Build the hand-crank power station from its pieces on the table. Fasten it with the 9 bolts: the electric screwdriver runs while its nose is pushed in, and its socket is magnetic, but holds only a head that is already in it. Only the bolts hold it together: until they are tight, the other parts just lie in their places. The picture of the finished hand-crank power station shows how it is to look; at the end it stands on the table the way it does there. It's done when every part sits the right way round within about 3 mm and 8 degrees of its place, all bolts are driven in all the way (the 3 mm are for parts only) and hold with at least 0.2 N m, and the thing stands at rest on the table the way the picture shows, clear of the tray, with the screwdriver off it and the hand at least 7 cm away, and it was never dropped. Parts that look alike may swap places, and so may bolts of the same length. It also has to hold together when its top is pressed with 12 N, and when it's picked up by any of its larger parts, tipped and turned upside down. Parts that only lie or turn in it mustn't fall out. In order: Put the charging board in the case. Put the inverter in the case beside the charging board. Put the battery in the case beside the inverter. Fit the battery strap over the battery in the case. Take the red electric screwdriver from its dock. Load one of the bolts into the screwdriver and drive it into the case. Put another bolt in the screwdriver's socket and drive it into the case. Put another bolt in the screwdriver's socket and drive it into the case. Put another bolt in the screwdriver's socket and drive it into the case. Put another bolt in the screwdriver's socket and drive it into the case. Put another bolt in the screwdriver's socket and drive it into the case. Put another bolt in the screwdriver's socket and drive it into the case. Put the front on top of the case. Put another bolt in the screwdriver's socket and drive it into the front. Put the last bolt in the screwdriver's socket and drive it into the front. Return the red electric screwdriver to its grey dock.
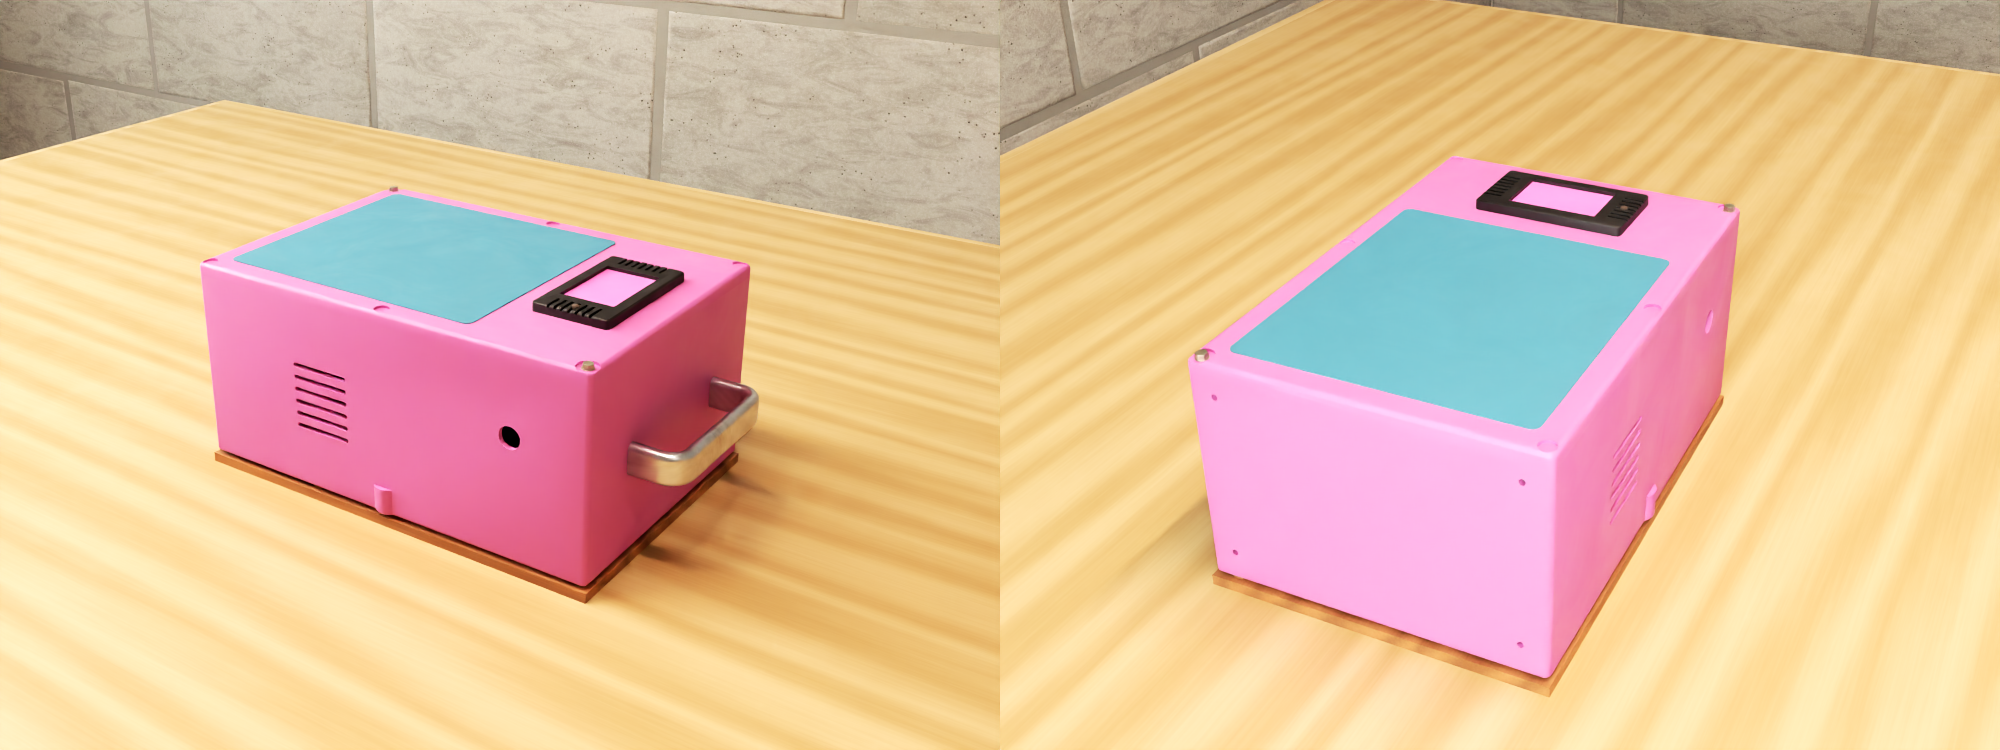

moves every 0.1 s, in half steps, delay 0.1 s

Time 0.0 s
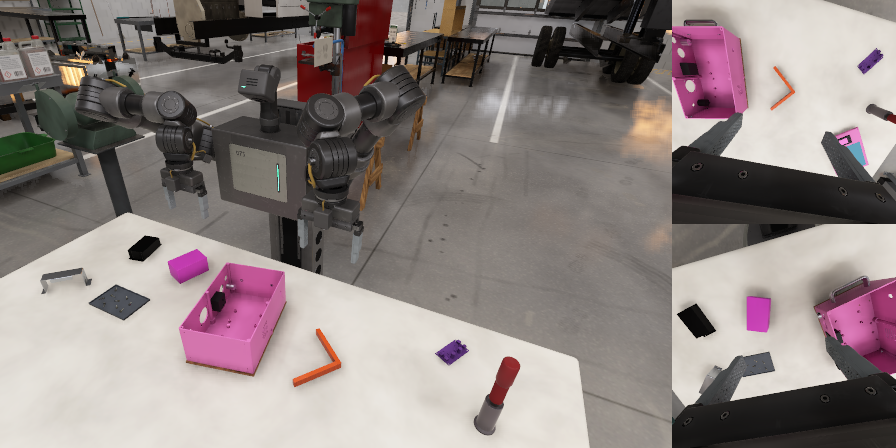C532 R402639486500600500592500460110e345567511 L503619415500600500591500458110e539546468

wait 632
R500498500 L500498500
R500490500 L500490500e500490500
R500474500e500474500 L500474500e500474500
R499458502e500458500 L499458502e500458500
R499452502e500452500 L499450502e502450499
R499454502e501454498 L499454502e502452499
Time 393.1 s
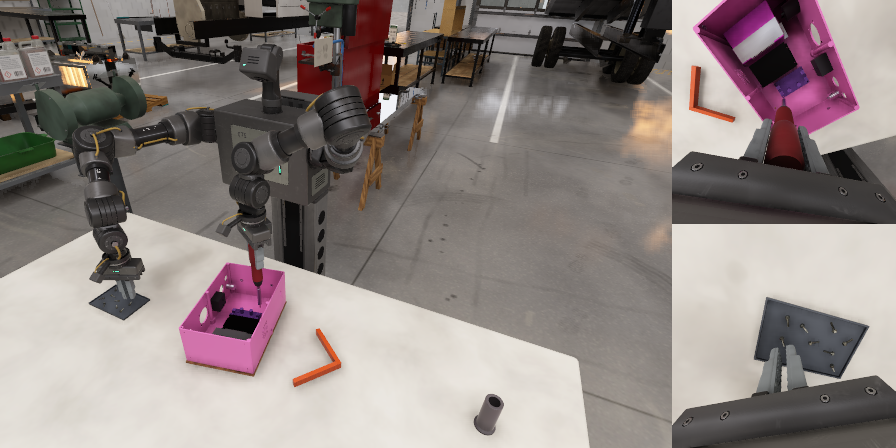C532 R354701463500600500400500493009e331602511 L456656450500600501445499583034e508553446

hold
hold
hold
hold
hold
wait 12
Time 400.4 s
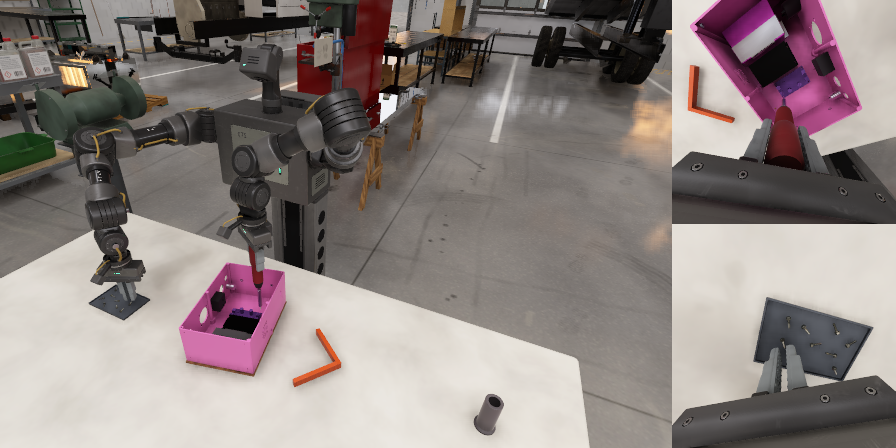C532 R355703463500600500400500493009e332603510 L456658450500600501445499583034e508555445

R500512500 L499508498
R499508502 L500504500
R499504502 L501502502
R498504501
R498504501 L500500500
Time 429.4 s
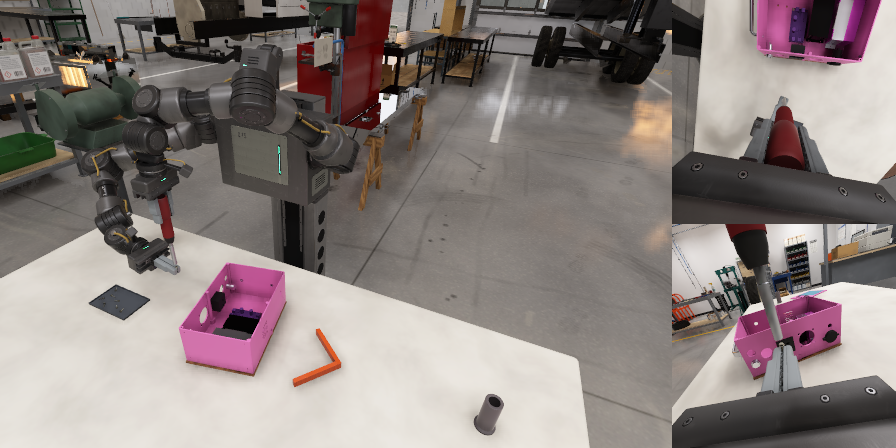C532 R395673462589516456456499410002e310633546 L396630462500600501468501405034e458551468

R499490502
hold
R502494501
hold
R500496500
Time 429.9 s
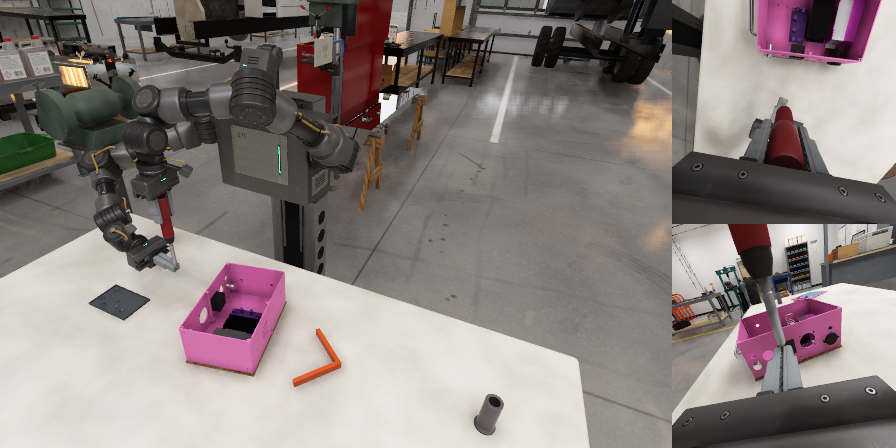C532 R395671462589516457456499410002e309632547 L396630462500600501468501405034e458551468

hold
R499498502
hold
R499498502
R498498501
R498498499
R501500496
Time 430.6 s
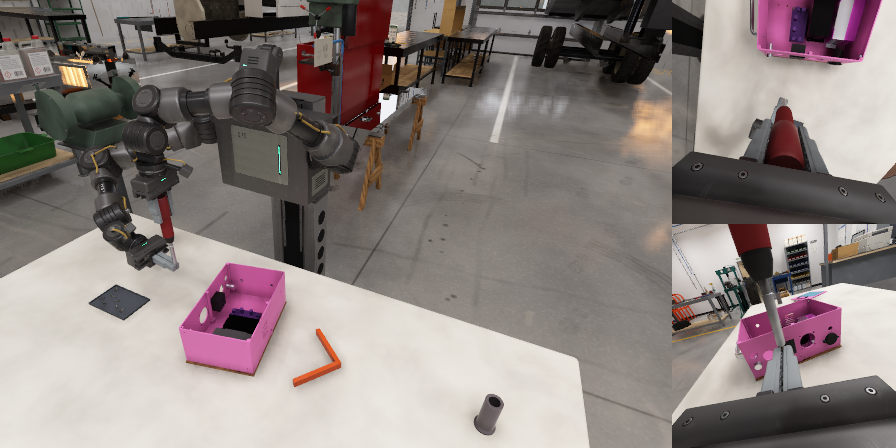C532 R395671462589516457456499410002e309631547 L395630462499600501468501405034e458551468

R502500499
R503498503
R502498507
R498498506
R497498503 L500500500499506502500
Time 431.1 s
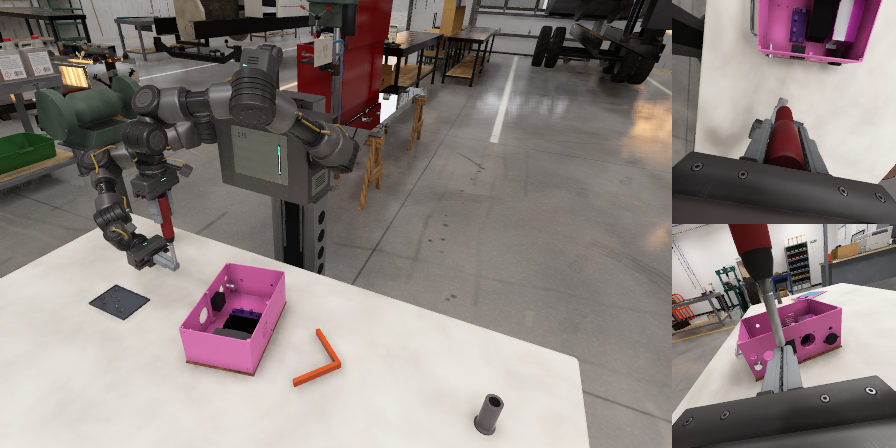C532 R395671462589516456456499410002e309631547 L395630463500600501468501405034e458551468

R497498497 L501500498498514499500
L501498498498526499500
R503498497 L502498501498538499500
L502498501498546499500e500484515
R501498502 L501498502498554499500
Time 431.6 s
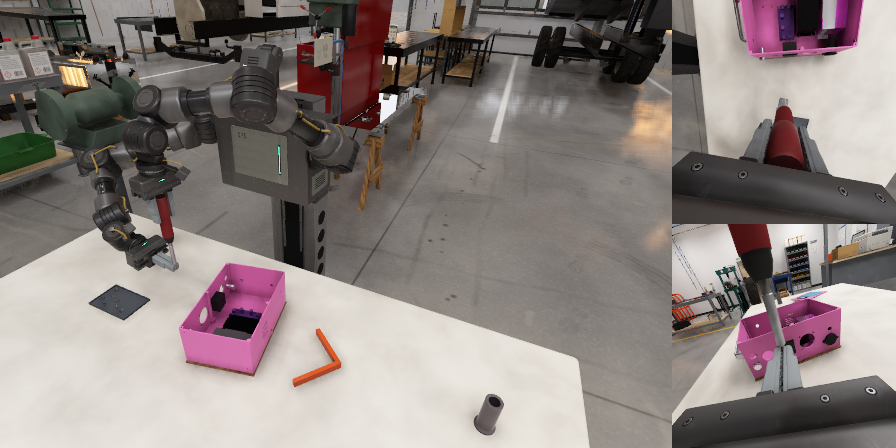C532 R395671462589516457456499410002e309631547 L396630462499600501448500414034e458550469

L501496502500556500500
L502496501500556500500
L502496499500558500500
L502496499498558499500
R502500501 L502496501498556499500
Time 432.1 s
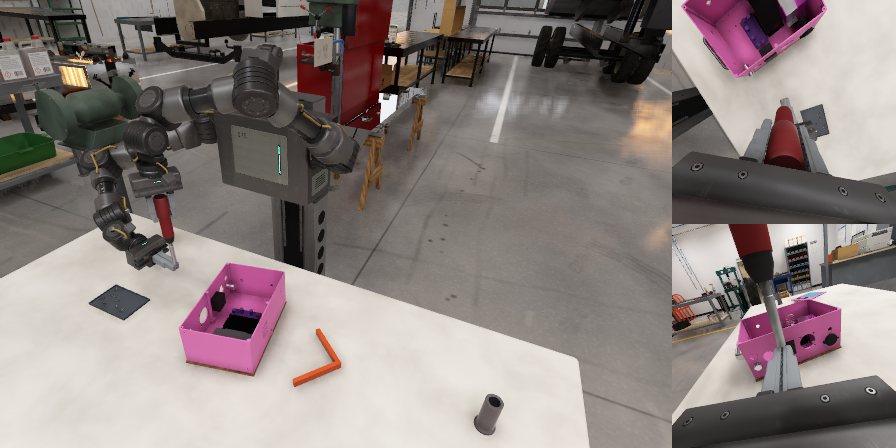C532 R395670462589516457456499410001e309631547 L396630462499600501413500451034e459547471

L502496501498556499500
L502496501498558499500
R500502500500498500500 L502496501498558499500e501482519
L502498501498558499500
R499500502 L502498501498558499500
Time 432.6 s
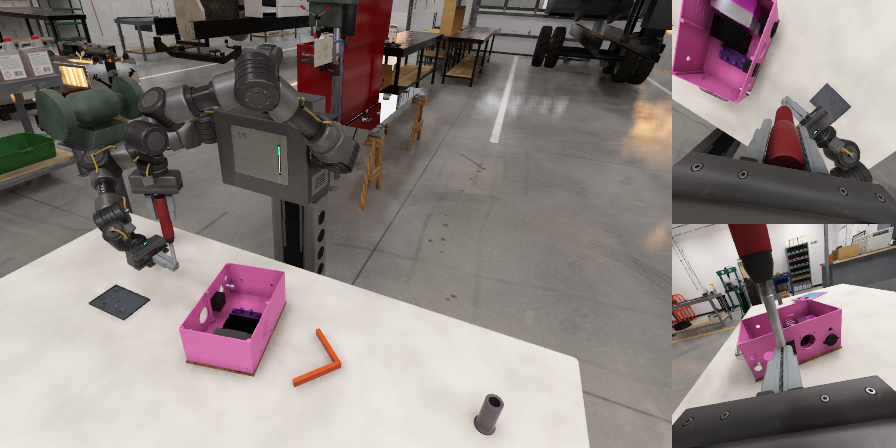C532 R395670462589516457457499410002e309631547 L396630462500600501400500501034e459544474

L502496501498558499500
L500496500498556499500
R502500501 L500498500498556499500
L500496500498558499500e498496508
L502496501498558499500
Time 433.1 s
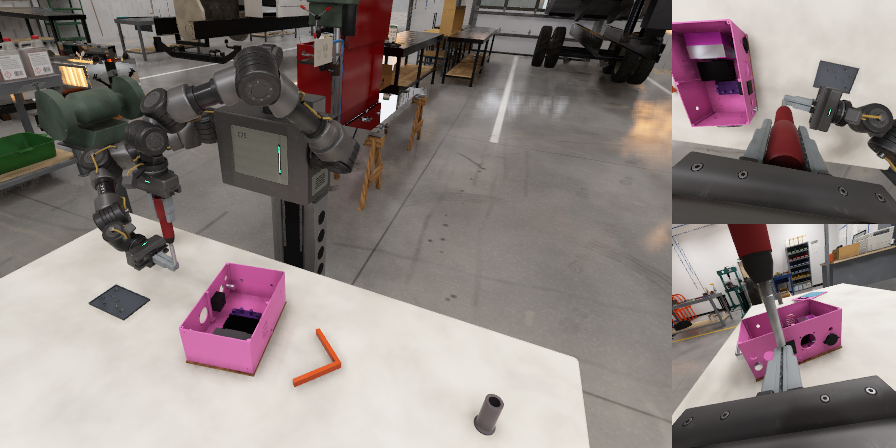C532 R395671462589516457457499410001e309631547 L396630462500600501414500551034e459541478

L502496501500556500500e502500499
L502496499500554500500
L500496500500548500500
R500498500 L500496500
L500498500498504499500
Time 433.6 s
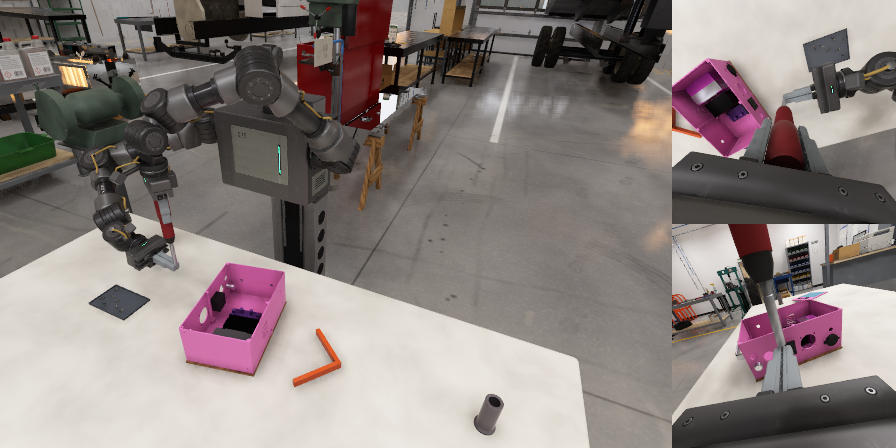C532 R395670462589516457457499410001e309631547 L396630461500600501446499584034e459541478

L502498501499494502500
R502498501
hold
L500498500498500499500
R499498502
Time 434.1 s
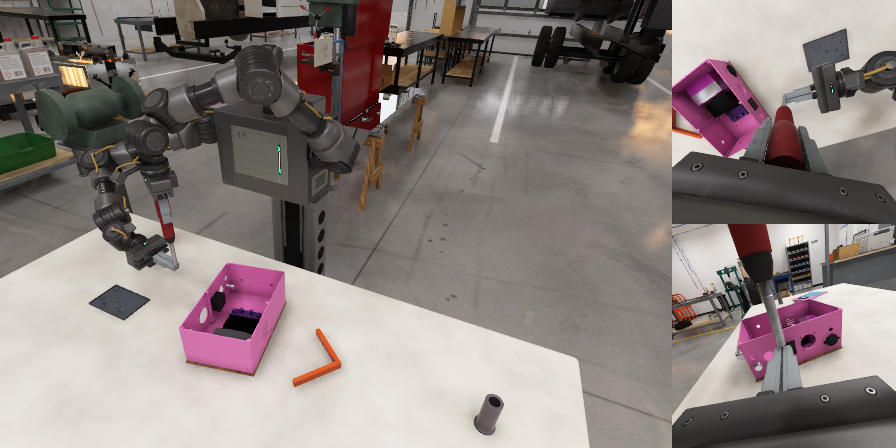C532 R395670462589516457457499410001e309631547 L396630461500600501445499583034e459541478

hold
hold
hold
hold
hold
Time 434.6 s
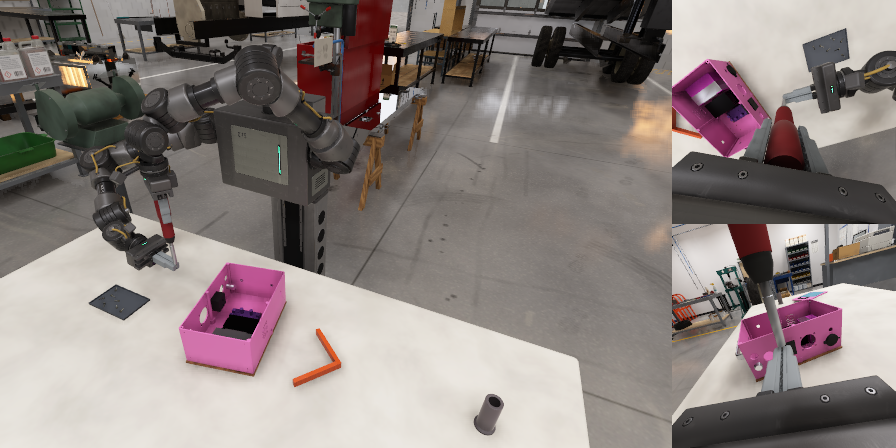C532 R395670462589516457457499410001e309631547 L396630461500600501445499583034e459541478

L500498500
hold
hold
hold
hold
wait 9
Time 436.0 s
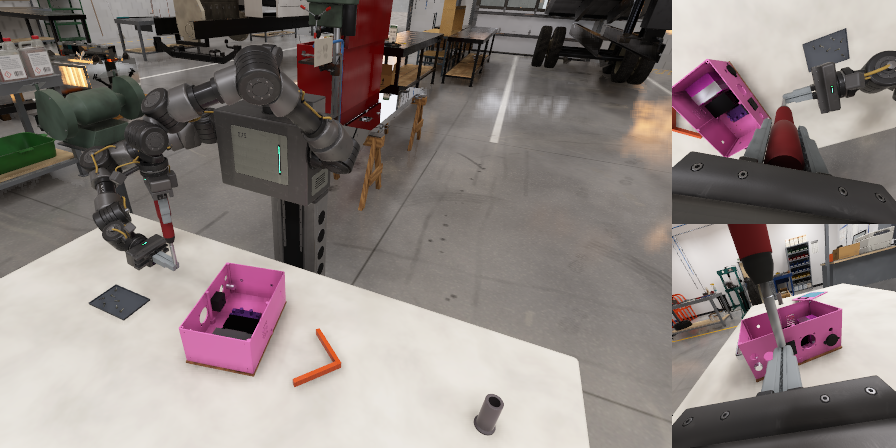C532 R395670462589516457457499410001e309631547 L396630461500600501445499583034e459541478

hold
hold
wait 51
R500500500500500500514
R500500500500500500510
hold
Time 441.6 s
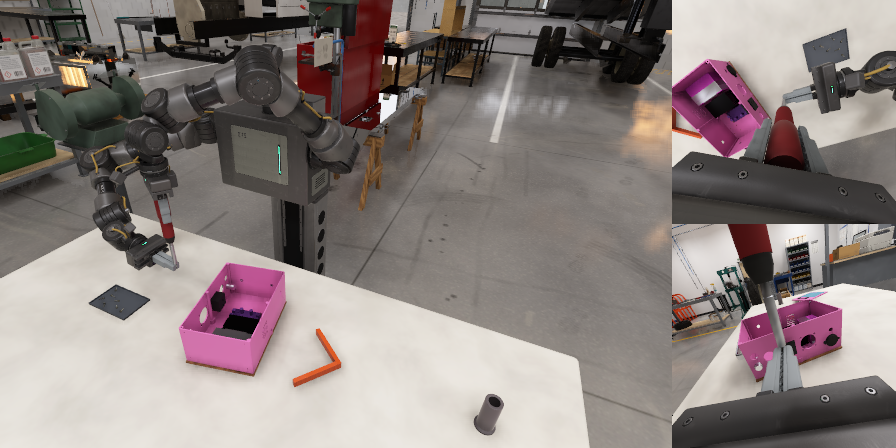C532 R395670462589516457457499410011e309631547 L396630461500600500445500583034e459541478

hold
R498500501
R496500501
R493502504 L506498500
R490500507 L518498495
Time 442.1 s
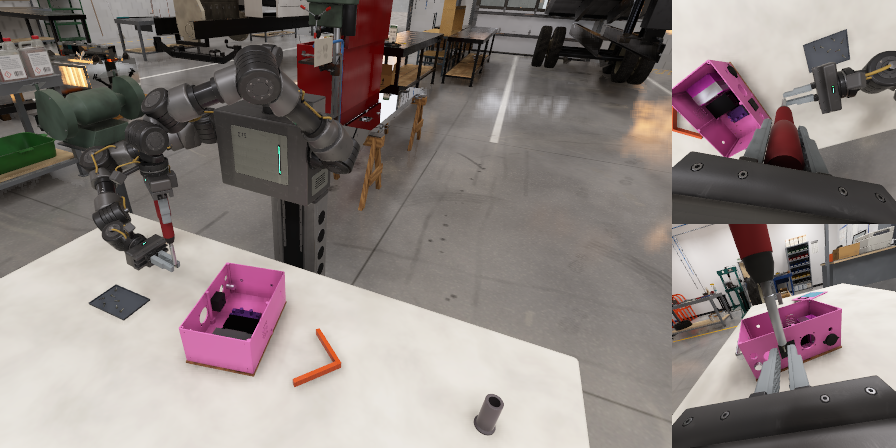C532 R395670462589516457457499410012e309631547 L396630461500600500445500583034e459541478

R481502507503502503500 L537498487
R473508507510502507500 L560498479
R462520504523504515500 L578498472
R449530496539508525500 L589496465
R440538492550512535500 L594496460
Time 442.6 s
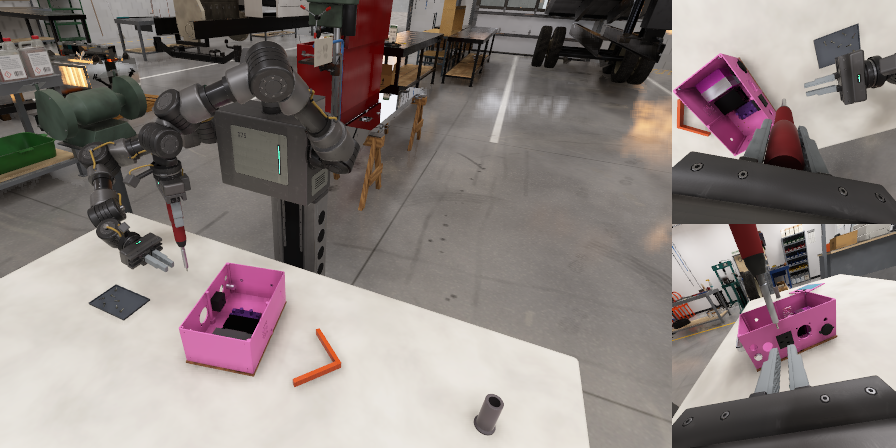C532 R388673464587524457455504411012e307628550 L407630457500600500445500583034e469538473

R434544492559518541500e503418459 L599496459e587494458
R428548490562524546500 L604496461e595506450
R422550489561528550500 L606498463
R422548491558532553500 L603500464e594514460
R417544493555536555500 L592502468
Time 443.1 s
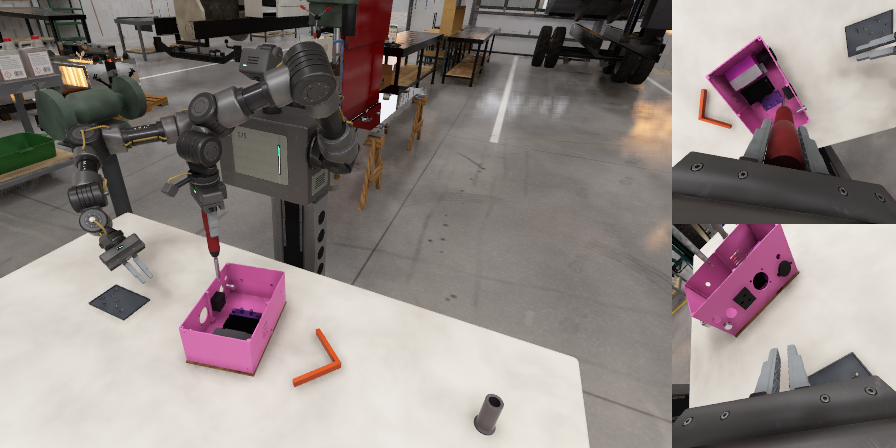C532 R371684461563571468434526429012e309609539 L433630447500600500445500583034e493536463

R418542496549538555500 L579512470e571522470
R424538496543536554500 L563528474e557532466
R435536494536534550500 L546546484
R448534494527528543500 L525564491
R464532496518520532500 L511572497e500548463
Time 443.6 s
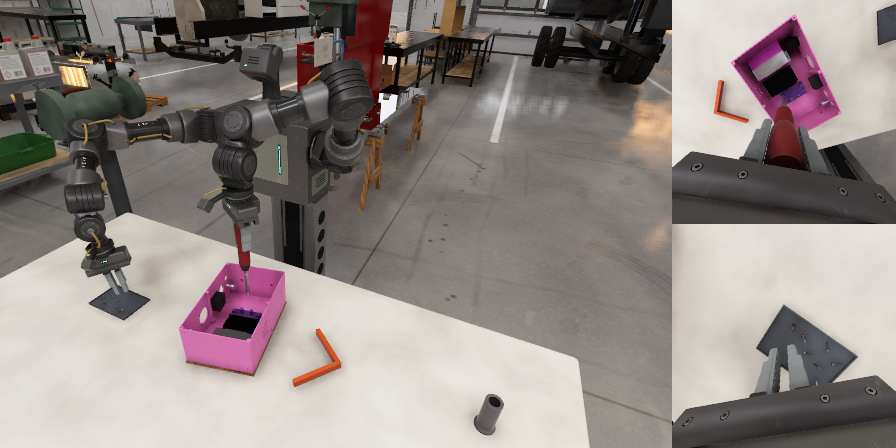C532 R351695460516598491407512465012e323599519 L452636440500600500445500583034e510543454

R482526497509512519500 L503568503e497558458
R494520498 L501558502
R498514499 L501546502
L501530502
R502502501500500500500 L499514502
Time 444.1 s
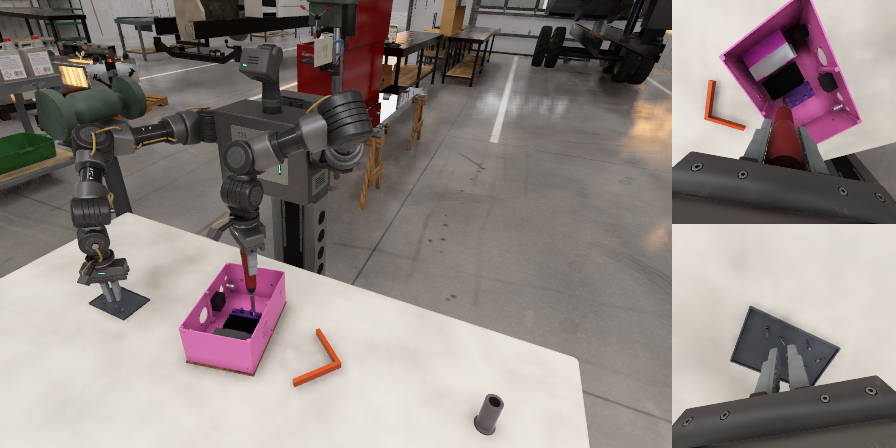C532 R345701459500600499403500475012e331601511 L454653439500600500445500583034e510556445

L499504502
L499500502
hold
hold
hold
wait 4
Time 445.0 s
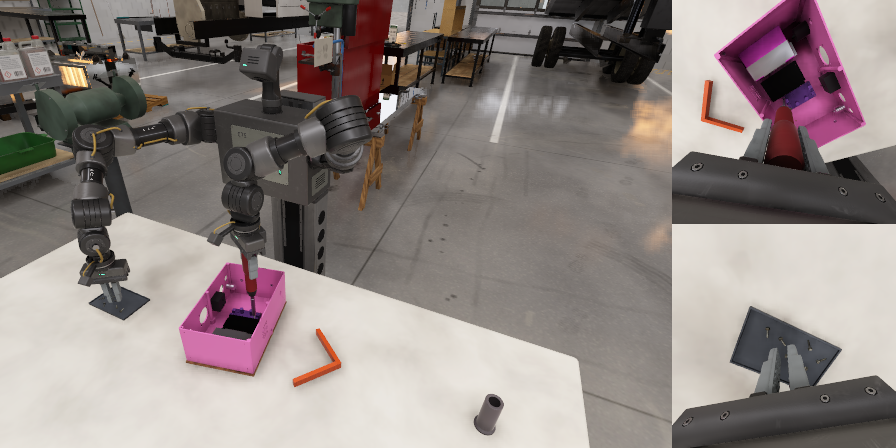C532 R346701459500600499403500475012e331601511 L454656440500600500445500583034e509557444

hold
hold
hold
hold
hold
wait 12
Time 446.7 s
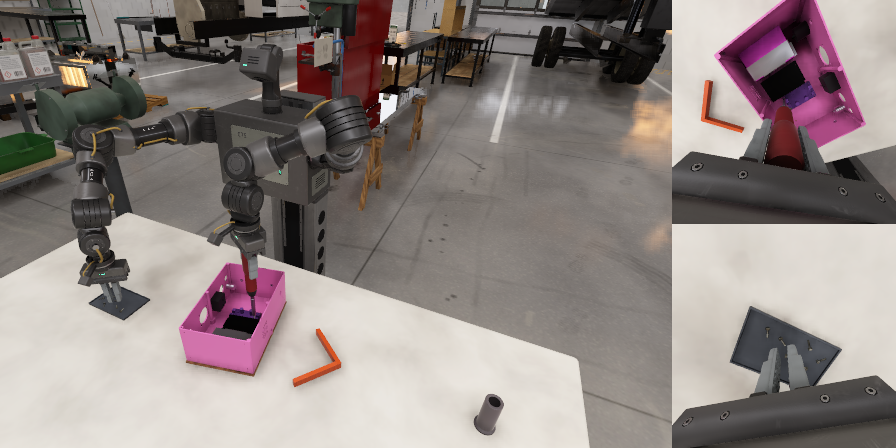C532 R346701459500600499403500475012e331601511 L454656440500600500445500583034e509557444

hold
hold
hold
hold
hold
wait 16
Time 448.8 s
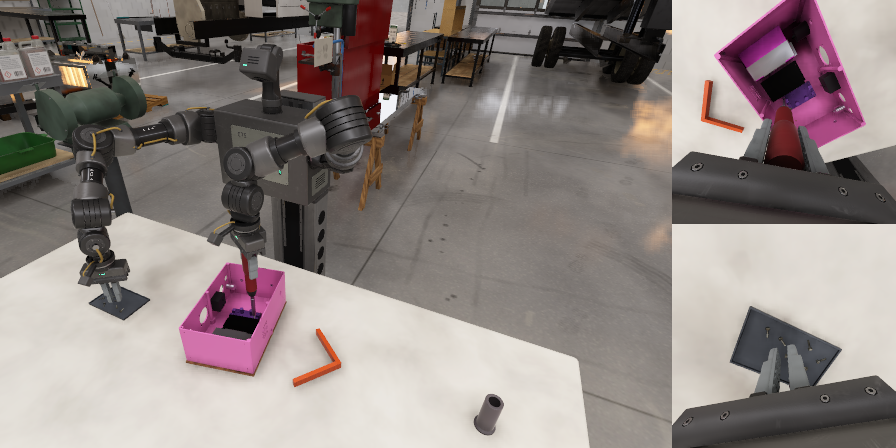C532 R346701459500600499403500475012e331601511 L454656440500600500445500583034e509557444

hold
hold
hold
hold
hold
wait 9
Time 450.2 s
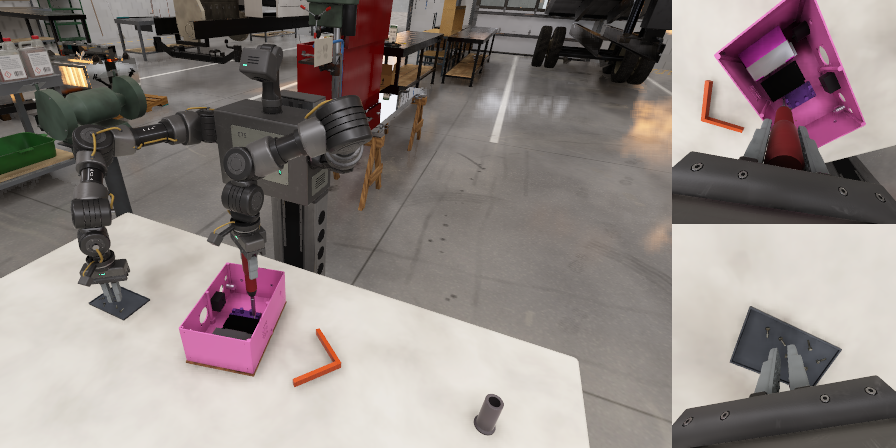C532 R346701459500600499403500475012e331601511 L454656440500600500445500583034e509557444

hold
hold
hold
hold
hold
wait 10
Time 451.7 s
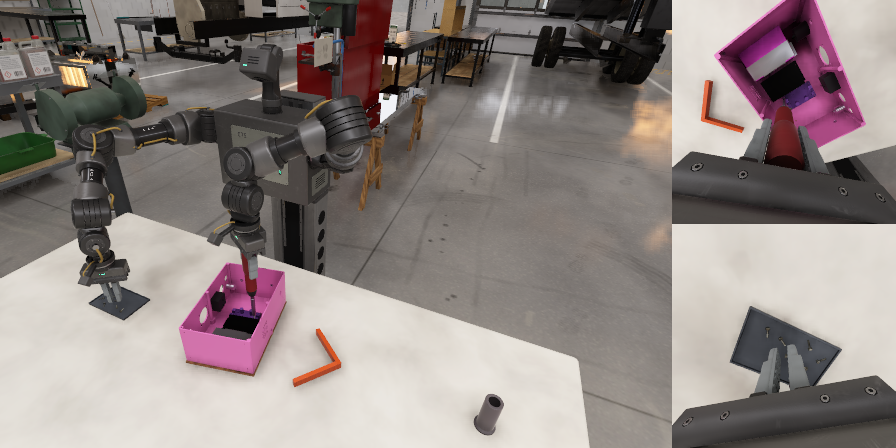C532 R346701459500600499403500475012e331601511 L454656440500600500445500583034e509557444

hold
hold
hold
hold
hold
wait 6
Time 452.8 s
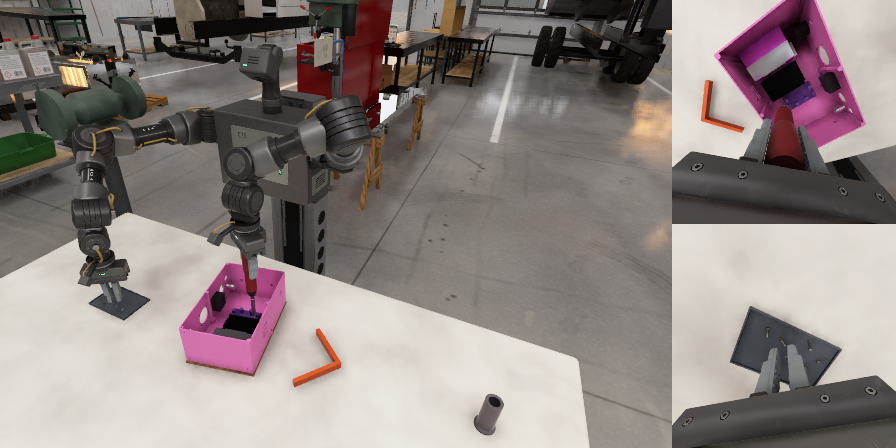C532 R346701459500600499403500475012e331601511 L454656440500600500445500583034e509557444

hold
hold
hold
hold
hold
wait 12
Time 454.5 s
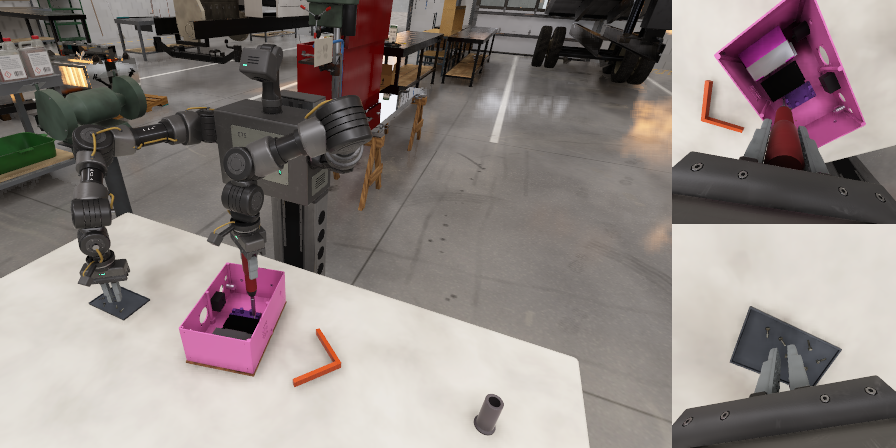C532 R346701459500600499403500475012e331601511 L454656440500600500445500583034e509557444

hold
hold
hold
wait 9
R500502500 L502502501
R500506500 L502508501
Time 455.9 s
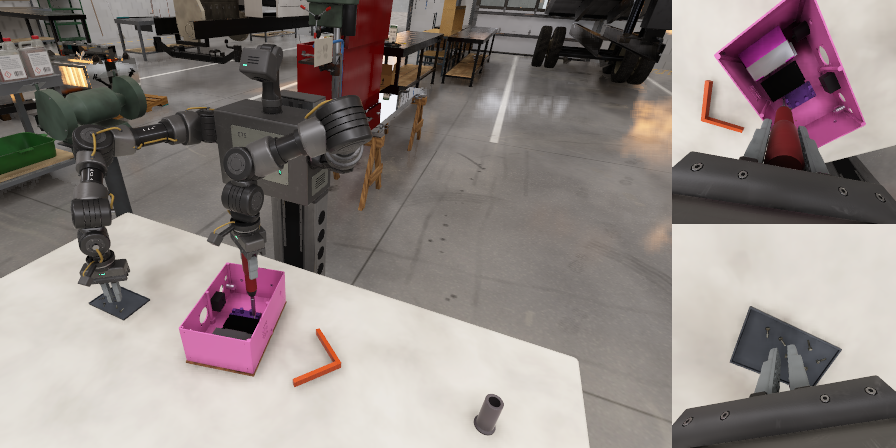C532 R346701459500600499403500475012e331601511 L454656440500600500445500583034e509557444

R499512502 L501514502
R499518502 L501518502
R499518502502502501500 L501518504
R499516502 L501512504
R499512502 L499506502
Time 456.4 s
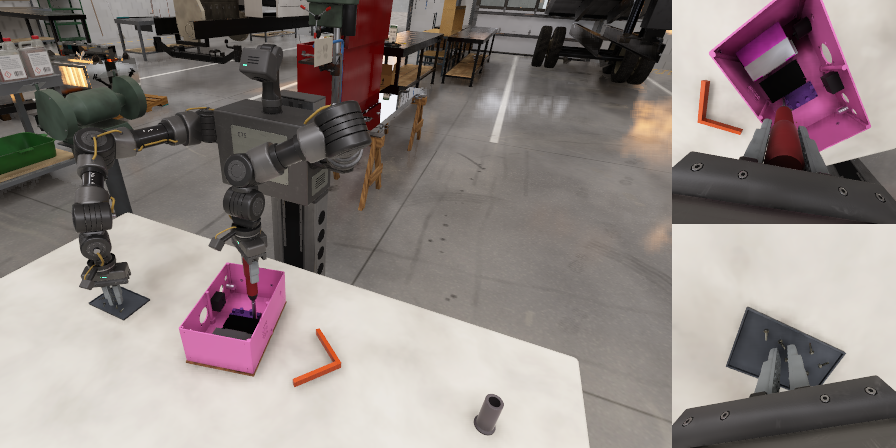C532 R346704459500600500403500475012e332604510 L454660440500600500445500583034e509560442

R500508500 L500502500
R500504500 L500502500
R500504500
L500500500
R502504501498500499488 L501500498
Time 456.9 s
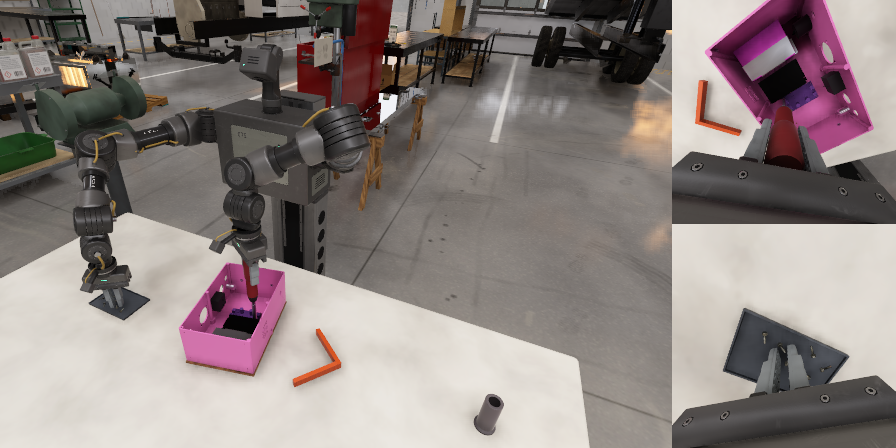C532 R346706459500600500403500476012e332605510 L454661440500600500445500583034e508561442

hold
R502504501500500500500 L500502500
hold
L500502500
hold
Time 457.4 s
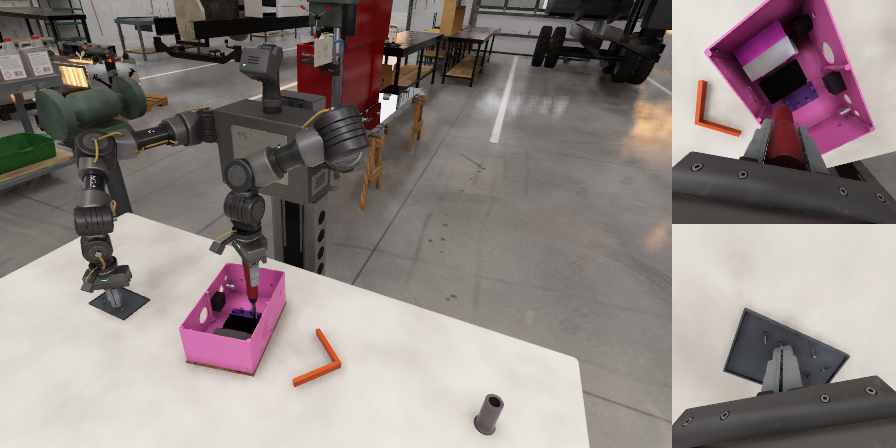C532 R346706459500600500403500476001e332605510 L454662440500600500445500583034e508561442

L498500499
hold
hold
hold
hold
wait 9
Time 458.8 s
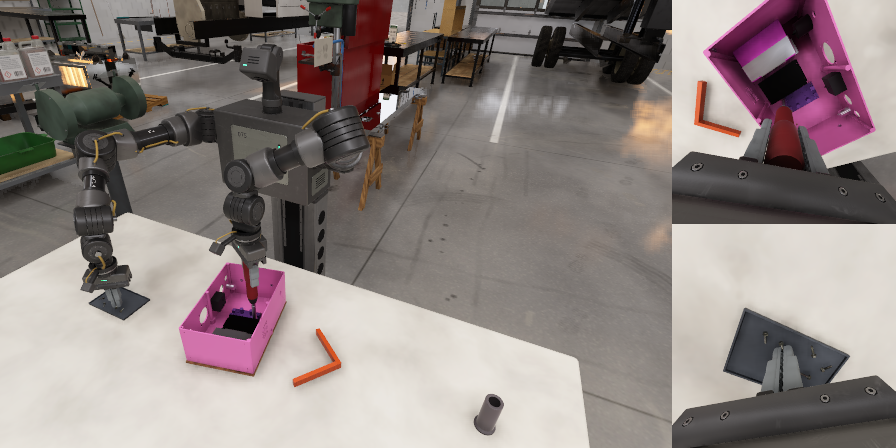C532 R346706459500600500403500476002e332605510 L454662440500600500445500583034e508562441

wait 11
R500502500
R500500500 L500500500
R498494499 L500502500
R498486499 L500502500
R499474502 L500502500
R506464502497498497500
R515456500494492490500 L499500502
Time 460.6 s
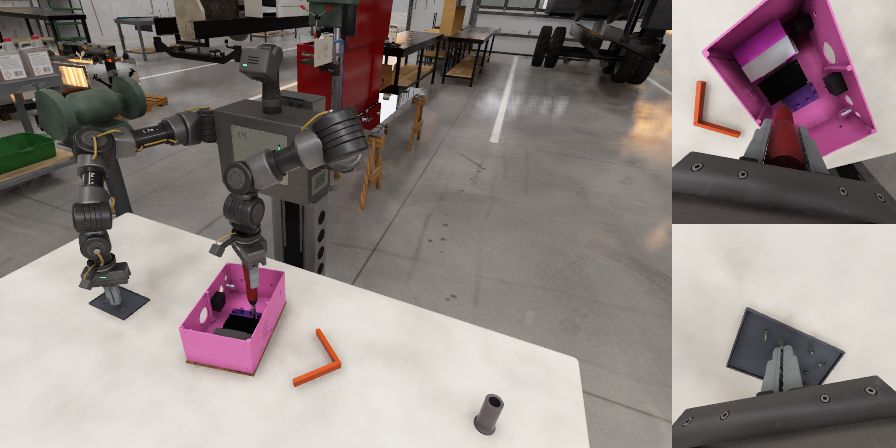C532 R346703459500600499403500475002e331603510 L454663440500600500445500583034e508562441

R531458500489484480500 L499500502498500499500
R548462501481478470500
R564468501474472460500 L500500500
R575470500466466451500 L500502500
R583472500459462447500e442538575
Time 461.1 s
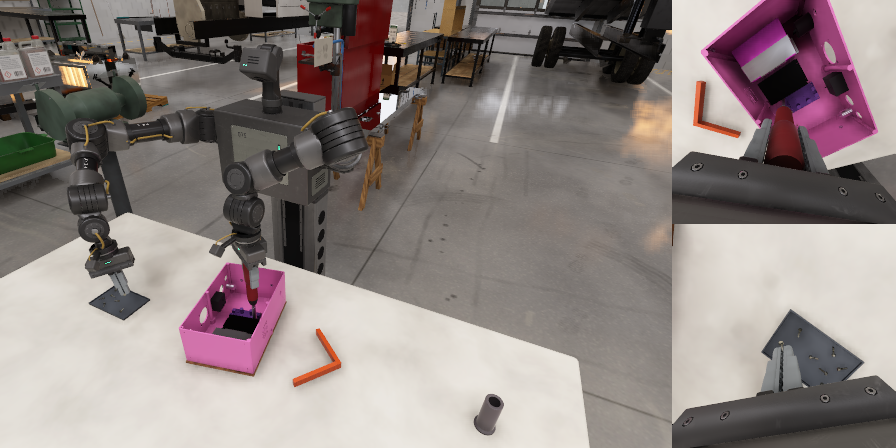C532 R357693459525596486411517457002e322600520 L454664440500600500445500583034e507563441

R585472501451462445500 L500504500e498502499
R586470503448464448500 L500506500
R584464503445470451500 L500506500
R584468505444474453500 L500508500
R579466506442478455500 L500508500
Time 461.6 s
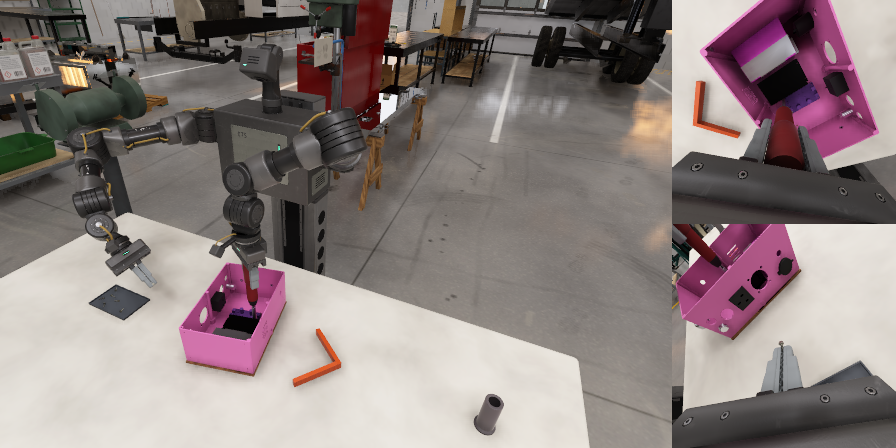C532 R379685460569563465440523423002e310612537 L454664440500600500445501583034e507563441

R573470508443482457500
R564474508448486463500 L501508498
R548478505460492472500
R532482503470496479500
R516486500483498487500 L502506501
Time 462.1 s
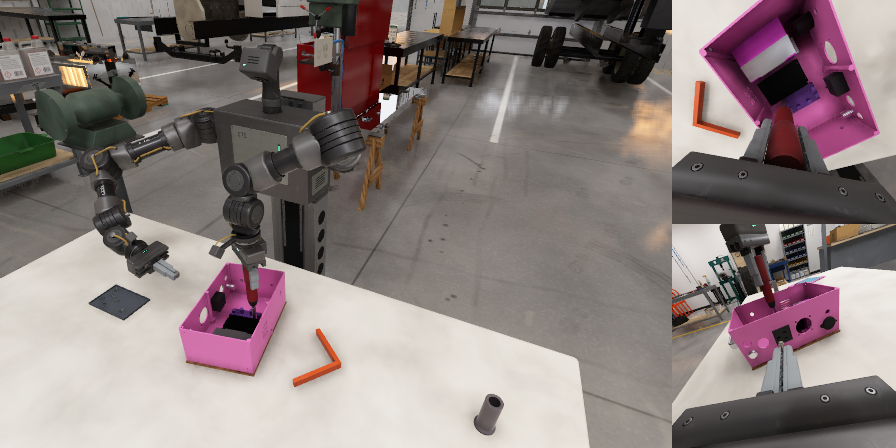C532 R395678461588521457456502410002e310631544 L454665440501600500445501583034e507563441

R506492500
L502506499
R501498498
hold
hold
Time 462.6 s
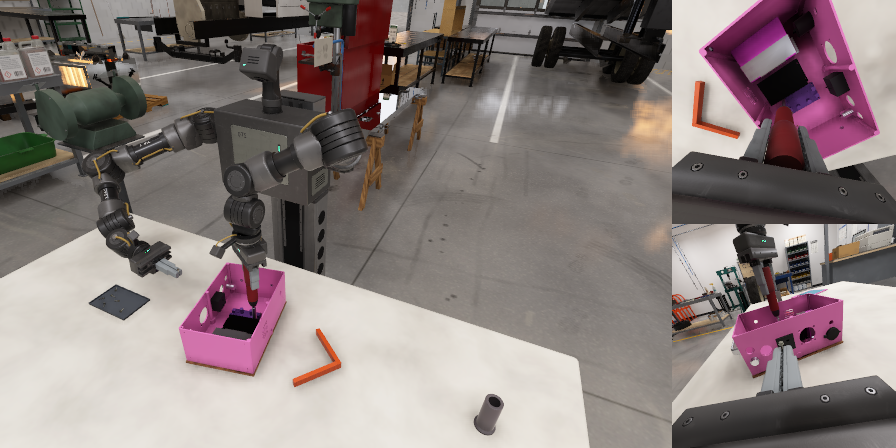C532 R396676461589516457456500410002e311635545 L454665440500600500445500583034e507563441

hold
hold
hold
R501500498
hold
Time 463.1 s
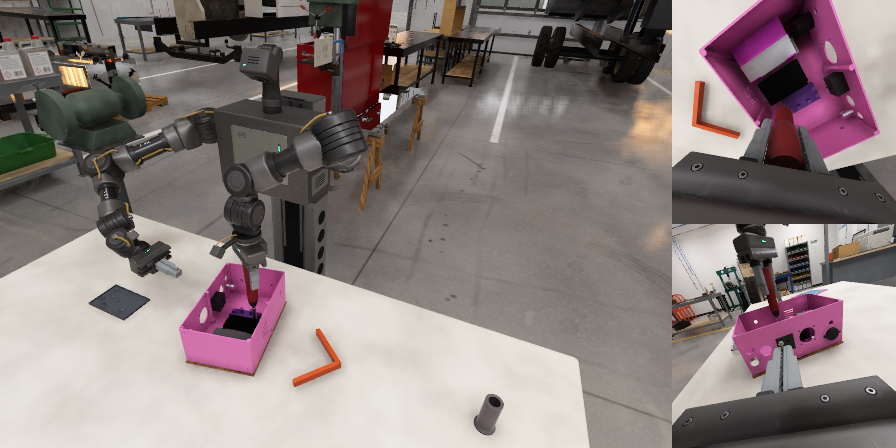C532 R396676461589516457456500410002e311634545 L454665440500600500445500583034e507563441

hold
hold
hold
hold
hold
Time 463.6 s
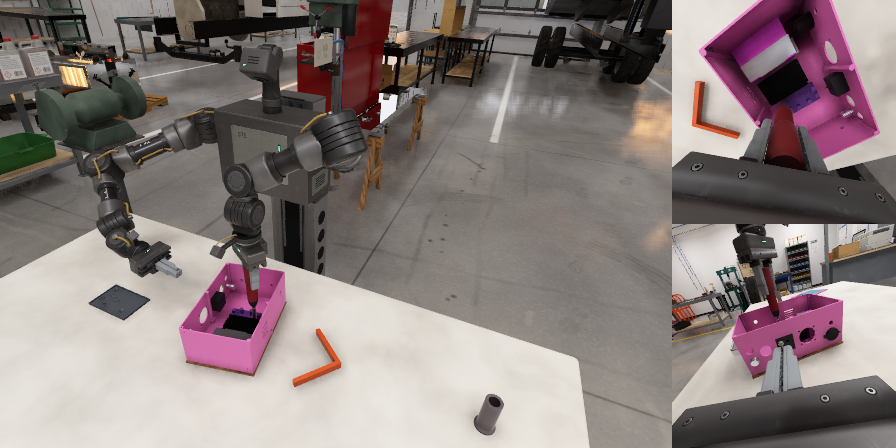C532 R397676461589516457456500410002e311634545 L454665440500600500445500583034e507563441

hold
hold
hold
hold
hold
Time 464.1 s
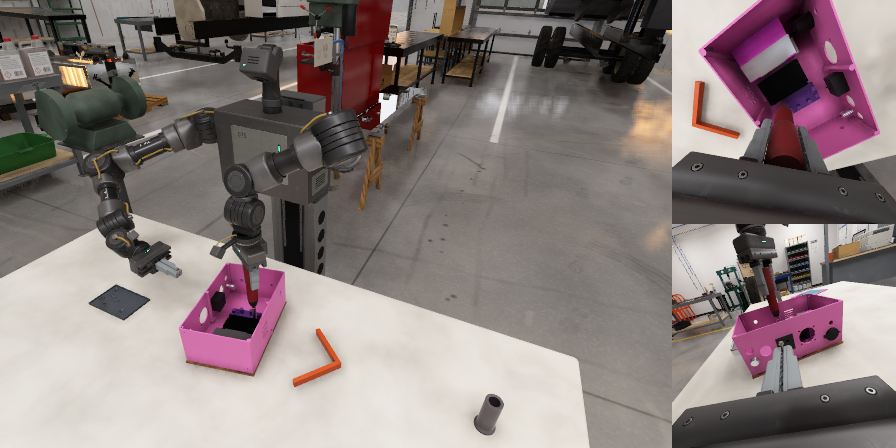C532 R397676461589516457456500410002e311634545 L454665440500600500445500583034e507563441

hold
hold
L500506500
hold
L500506500
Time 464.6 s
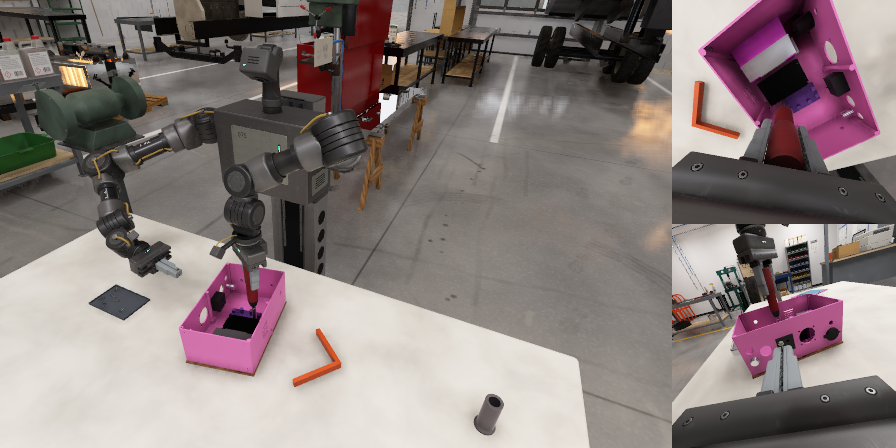C532 R397676461589516457456500410002e311634545 L454665440500600500445500583034e507564441

L502508501
hold
hold
L502506499
L501506498
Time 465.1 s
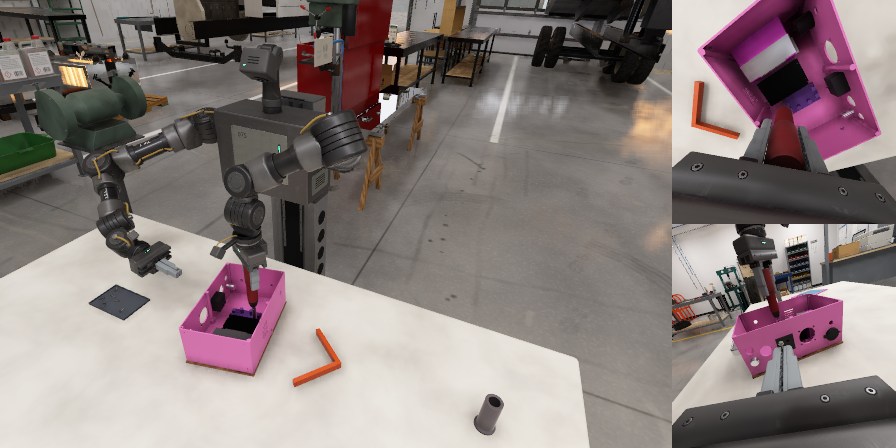C532 R397676461589516457456500410002e311634545 L454665440500600499445500583034e507564441

hold
hold
hold
hold
hold
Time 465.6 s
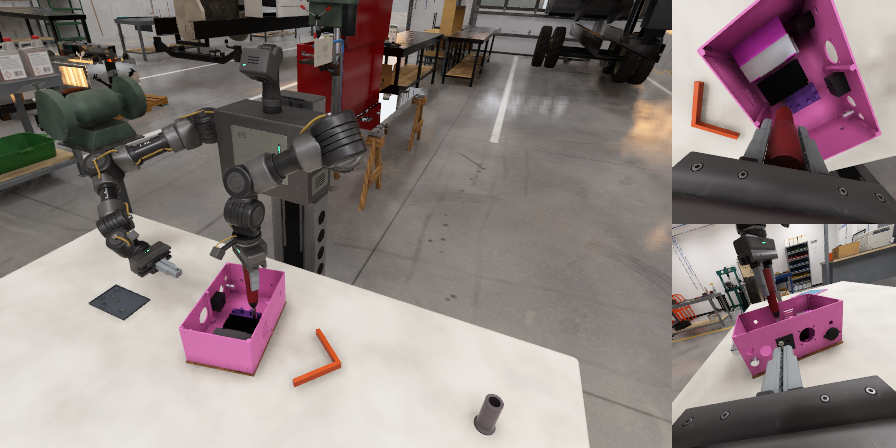C532 R397676461589516457456500410002e311634545 L454666440500600500445500583034e507564440

hold
hold
L502506501
hold
hold
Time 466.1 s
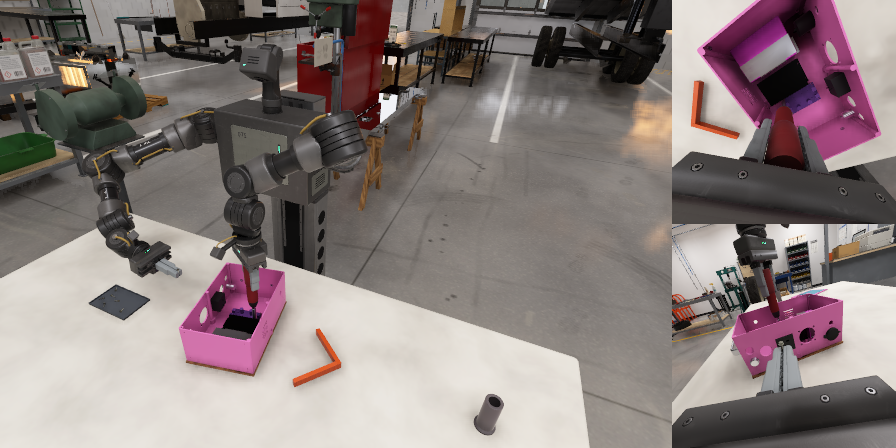C532 R397676461589516457456500410002e311634545 L454666440500600500444500583034e507564440

hold
L501506498
hold
L502506501
hold
hold
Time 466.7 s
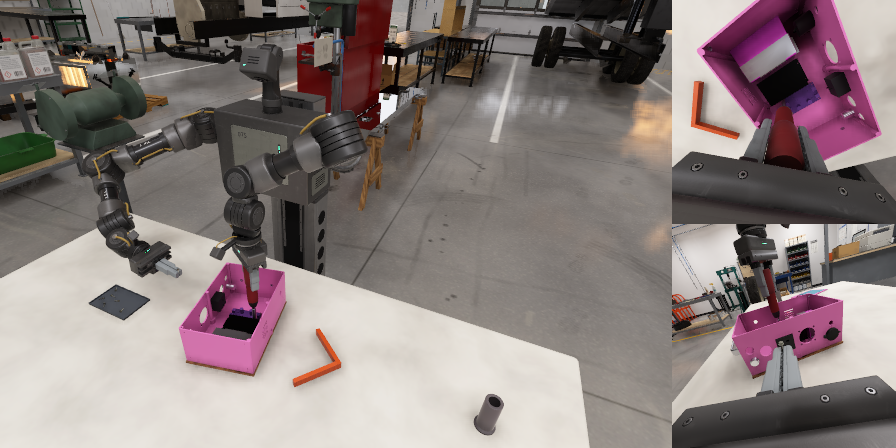C532 R397676461589516457456500410002e311634545 L454666440500600500445500583034e507564440

hold
hold
hold
hold
hold
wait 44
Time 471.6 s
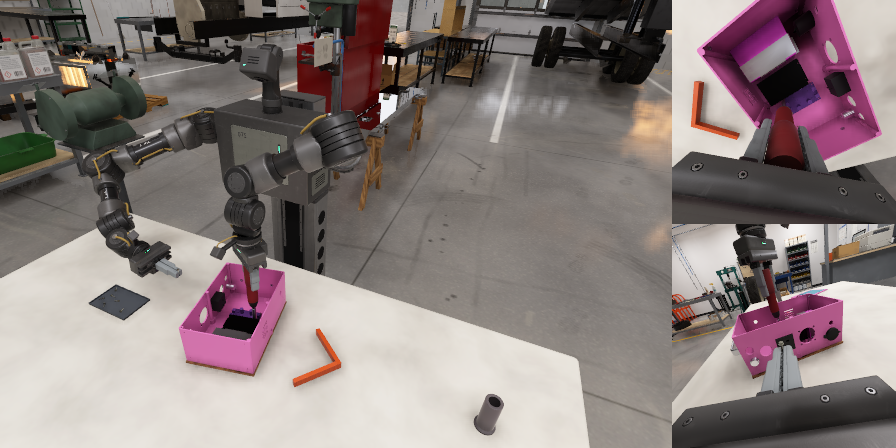C532 R397676461589516457456500410002e311634545 L454666440500600499445500583034e507564440

hold
hold
L502504499
L502502499
L502496501
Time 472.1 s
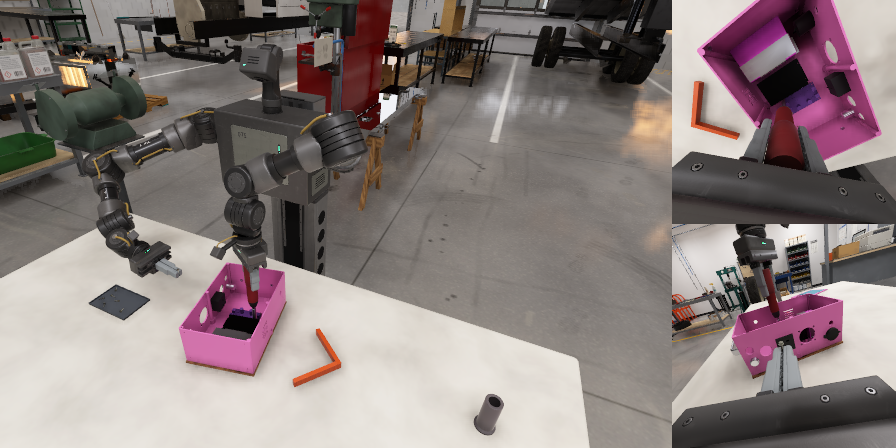C532 R396676461589516457456500410002e311634545 L454666440500600500445500583034e507564440

L502488501
L502472501
L500450500
L498434501e508456523
L497426503
